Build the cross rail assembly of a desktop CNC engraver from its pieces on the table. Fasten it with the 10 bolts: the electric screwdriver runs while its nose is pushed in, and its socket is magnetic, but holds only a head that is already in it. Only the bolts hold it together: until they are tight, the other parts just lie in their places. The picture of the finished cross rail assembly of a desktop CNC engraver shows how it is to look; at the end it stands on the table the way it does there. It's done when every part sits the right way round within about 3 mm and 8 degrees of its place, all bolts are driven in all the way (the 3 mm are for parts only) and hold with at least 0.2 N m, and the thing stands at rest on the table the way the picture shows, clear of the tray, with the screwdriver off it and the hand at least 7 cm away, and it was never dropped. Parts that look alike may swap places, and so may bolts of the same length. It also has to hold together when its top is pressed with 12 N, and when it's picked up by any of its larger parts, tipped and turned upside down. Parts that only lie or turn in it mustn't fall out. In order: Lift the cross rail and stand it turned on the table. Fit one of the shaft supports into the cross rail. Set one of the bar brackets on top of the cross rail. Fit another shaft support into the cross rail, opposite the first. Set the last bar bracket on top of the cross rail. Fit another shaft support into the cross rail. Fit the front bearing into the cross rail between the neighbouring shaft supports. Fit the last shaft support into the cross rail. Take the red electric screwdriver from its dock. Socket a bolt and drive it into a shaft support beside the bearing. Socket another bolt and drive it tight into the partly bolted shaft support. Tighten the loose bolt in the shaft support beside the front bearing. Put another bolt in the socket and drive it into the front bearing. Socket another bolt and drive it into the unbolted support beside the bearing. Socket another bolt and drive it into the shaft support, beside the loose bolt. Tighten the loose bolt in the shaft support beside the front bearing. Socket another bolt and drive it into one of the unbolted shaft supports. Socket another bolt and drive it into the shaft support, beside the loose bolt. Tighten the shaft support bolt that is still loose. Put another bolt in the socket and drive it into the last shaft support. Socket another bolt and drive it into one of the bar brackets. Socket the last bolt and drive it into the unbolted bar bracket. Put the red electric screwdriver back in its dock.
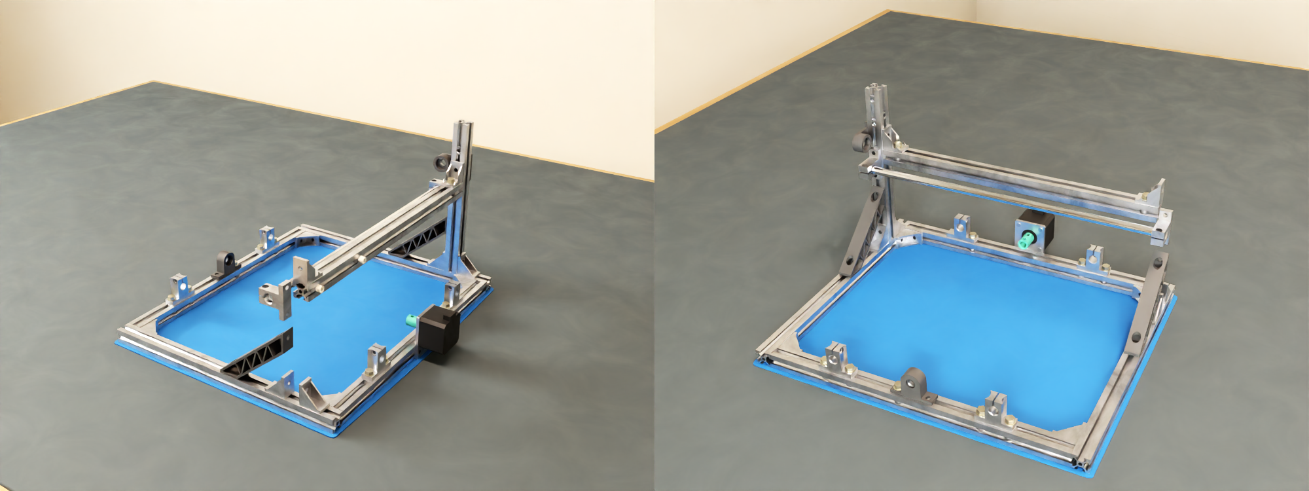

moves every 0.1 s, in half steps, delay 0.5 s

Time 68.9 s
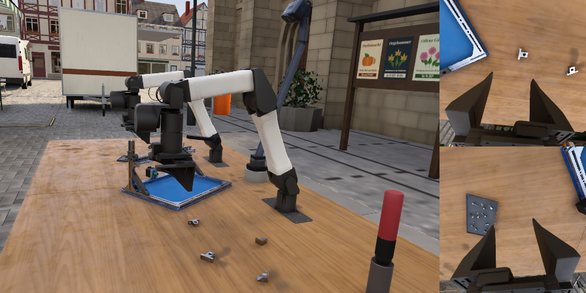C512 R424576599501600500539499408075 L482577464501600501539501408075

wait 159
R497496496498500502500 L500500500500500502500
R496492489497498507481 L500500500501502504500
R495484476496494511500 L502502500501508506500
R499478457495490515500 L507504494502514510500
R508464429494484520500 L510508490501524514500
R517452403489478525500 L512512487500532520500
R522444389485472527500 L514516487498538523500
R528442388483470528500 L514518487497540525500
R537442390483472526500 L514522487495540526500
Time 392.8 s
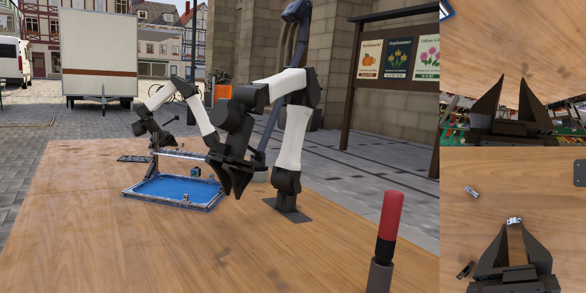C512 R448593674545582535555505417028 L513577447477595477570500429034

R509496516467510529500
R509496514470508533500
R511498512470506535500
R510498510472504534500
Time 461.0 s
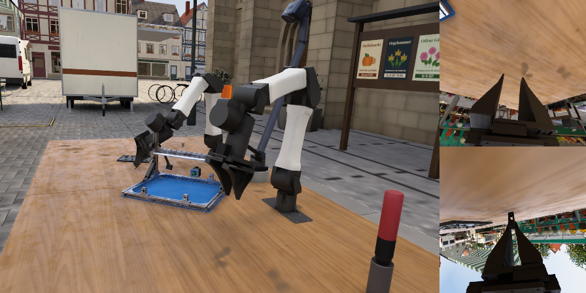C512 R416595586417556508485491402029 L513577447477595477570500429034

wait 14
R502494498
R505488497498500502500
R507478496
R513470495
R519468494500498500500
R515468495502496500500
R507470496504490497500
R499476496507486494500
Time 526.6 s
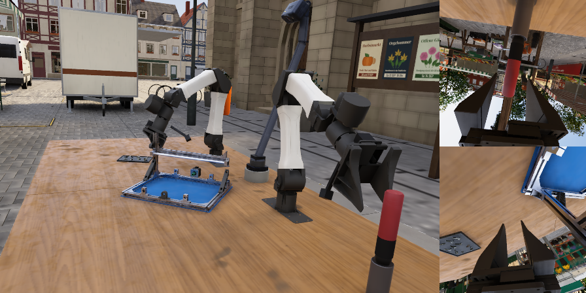C512 R437585579460587471503470405032 L579559395519542411598501521060

R457502537506544489500
R459502539506544491500
R459502541506544491540
R462502544508546490540
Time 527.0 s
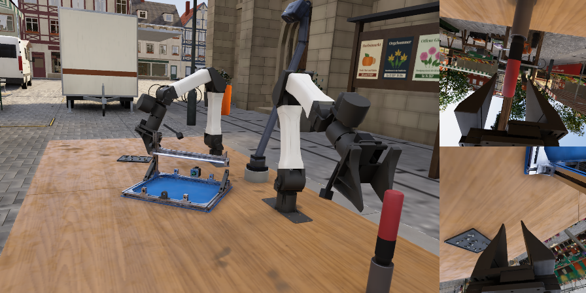C512 R430584584461591484477473406032 L579559395519542411598501521060

R462504544508546490540
R462504546509544492518
R463504548507544493500
R464504552509544494500
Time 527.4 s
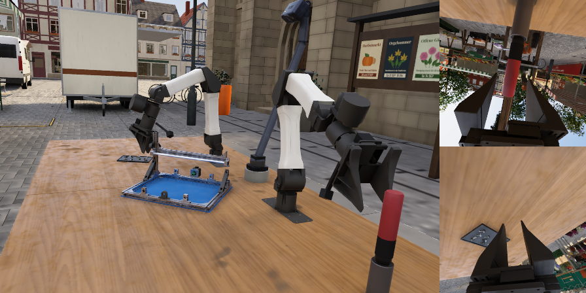C512 R423585590464593496453478414032 L579559395519542411598501521060

R464504554509546494500
R464506554509544494500
R464506556509544494500
R465508558511544494500
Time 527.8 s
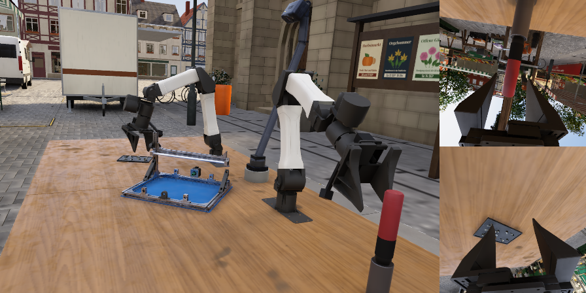C512 R417585598469595509432484429075 L579559395519542411598501521060

R466508556511540496500
R473506548509534496500
R481506537507526496500
R486504523
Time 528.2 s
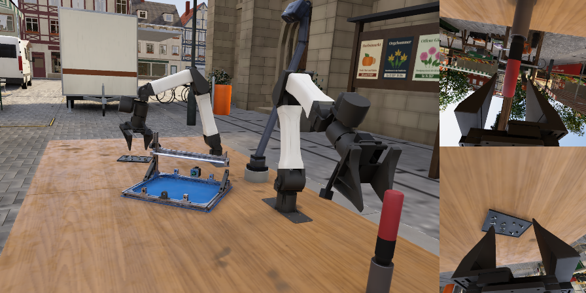C512 R411586606476595520416489447075 L579559395519542411598501521060

R493504514504508499500
hold
hold
hold
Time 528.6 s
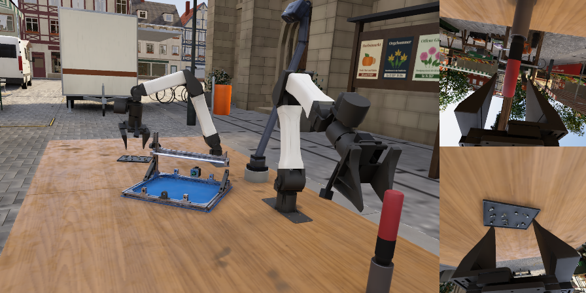C512 R406587615483594529406494467075 L579559395519542411598501521060

hold
hold
hold
hold
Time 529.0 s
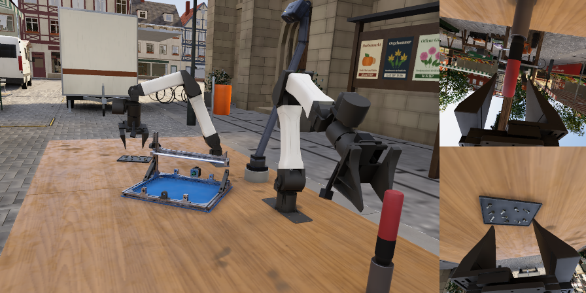C512 R405587616485594531405494470075 L578559395519542411598501521060

hold
hold
hold
hold
hold
hold
hold
hold
hold
hold
hold
hold
hold
hold
R497502505
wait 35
L500498500
R496500503 L501496494498500500500
R496498501500500500500 L503496487498500498500
R496498503 L504500479
L510506469
L509508463498502498500
L509508462
L509506462
L509506463
L509506462
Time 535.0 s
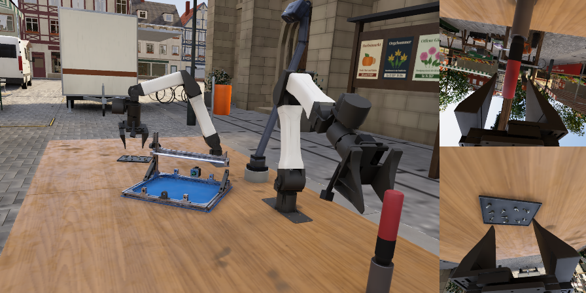C512 R405587616485594531405494470075 L579560393519542411598501522060

L509508463
L508504470
L508500478
hold
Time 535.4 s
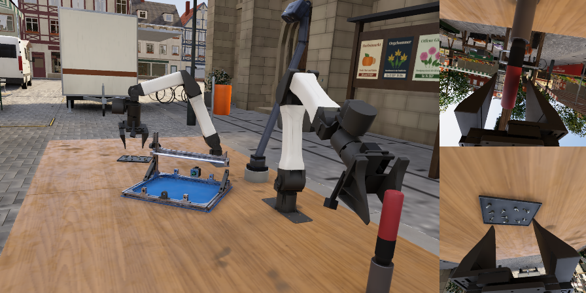C512 R405587616485594531405494470075 L580563388519542411598501521060

hold
L504492489496500499460
L504492489496500499460
L504492491496500499460
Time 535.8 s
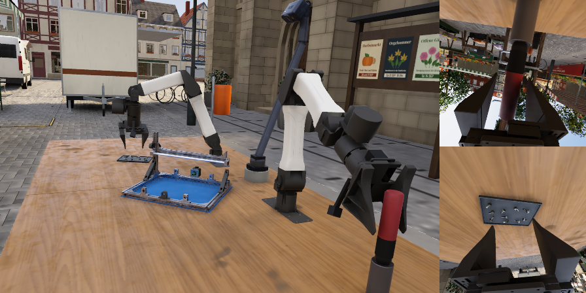C512 R405587616485594531405494470075 L581565384519542411598501521060

L503492493498500498469
hold
hold
hold
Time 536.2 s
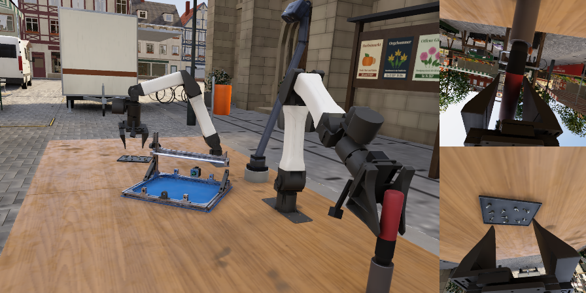C512 R405587616485594531405494470075 L581565383519542411598501521031

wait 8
L504480489494500499500
L504454481483500497500
L504436479479500496500
L504426481476500495500
L504416481
L505408483
L505392483
L502378481
L502362479
L504352479
L504346481473498495500
L503346483
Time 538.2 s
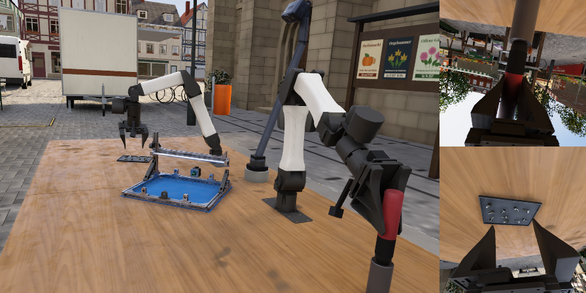C512 R405587616485594531405494470075 L581564384519542411598500521031

L502354487475500497500
L502372487477500497500
L499394486479500498500
L501412485
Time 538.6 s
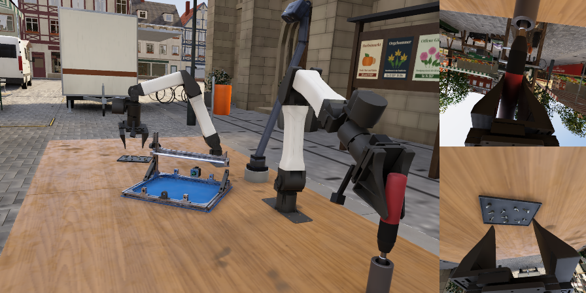C512 R405587616485594531405494470075 L581553383519542411598500521031

hold
L501434484479500496500
L501440484
hold
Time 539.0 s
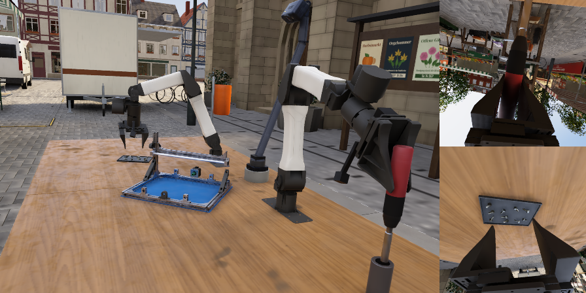C512 R405587616485594531405494470075 L581542383519542411598500521031

hold
hold
hold
hold
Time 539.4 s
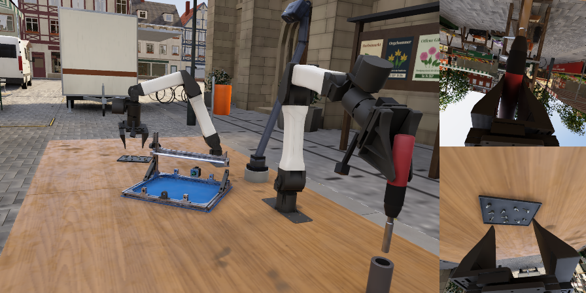C512 R405587616485594531405494470075 L580539383519542411598501521031

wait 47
R496502503 L498436482477500497500
R495506503500496498460 L494432479475502497500
R489508504497490496460 L478434474473506499500
R483510507495484495460 L457436468474510501500
R474514513493474493470 L427434460470516504500
R467516517492466491500 L401434455468522504500
R464518522492460491500 L381430459467526507500
R462518524490458492500 L371430467469526508500
R463518528491456494500 L364430474470526512500
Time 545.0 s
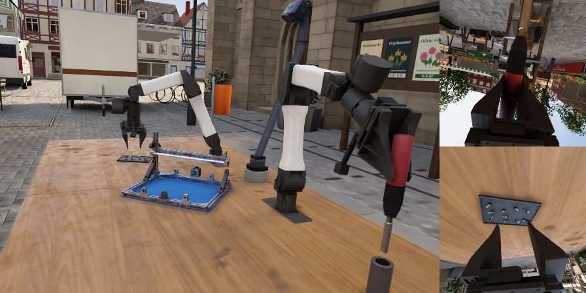C512 R405587617485594530406495467031 L579539383517541411598501520031

R461518530491456496500 L359430480470526512500
R462520534491456498500 L362432483470526514500
R464520536491458498500 L367434490473526516500
R466518533494462499500 L371436498475526515500
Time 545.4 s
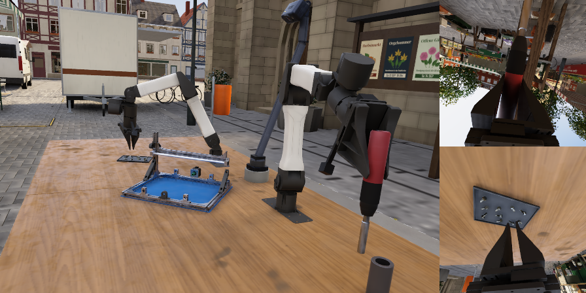C512 R400590620485596523414499449013 L562537379505537407600505507031

R471516528496470501500 L371436506475526517500
R478512521496480501500 L366436513475526517500
R486508513498490500500 L365434519475526519500
R489506506 L365434527478526521500
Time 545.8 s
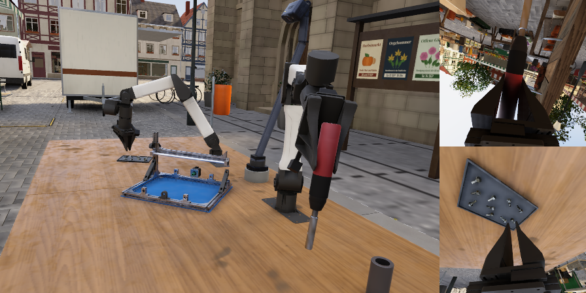C512 R395592625483598514430498429013 L539535378488533406599511491031

L366434533480526520500
L369434539482526522500
L374432542480526522500
L377426545480526524500
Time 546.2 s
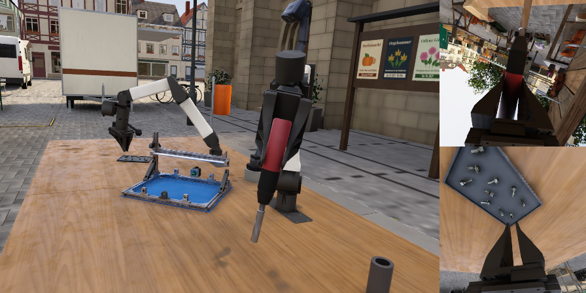C512 R392594629482598509442497418013 L518535381472530409596516476031

L375420550479526527500
L379420555481526528500
L380416561481526528500
L383414569484526530500
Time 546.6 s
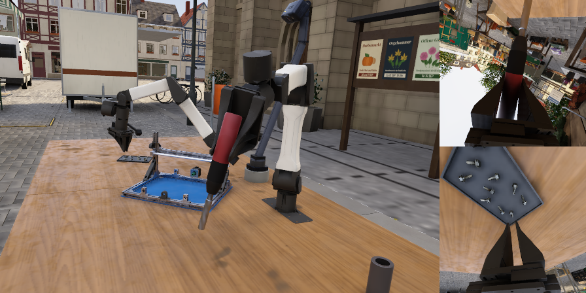C512 R391594629482598509443497418013 L499535388458530414590521463031

L386412574484526530500
L392412581486524531500
L397412586486524531500
L404412589488526533500
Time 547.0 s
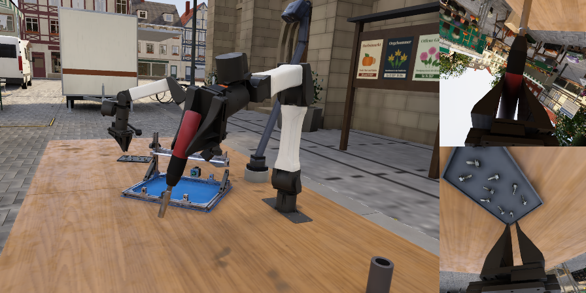C512 R391594629482598509443497418013 L478536400442528424581527448031

L410412590489526535500
L413412593491526535500
L412414599493526534500
L416420607494526532500
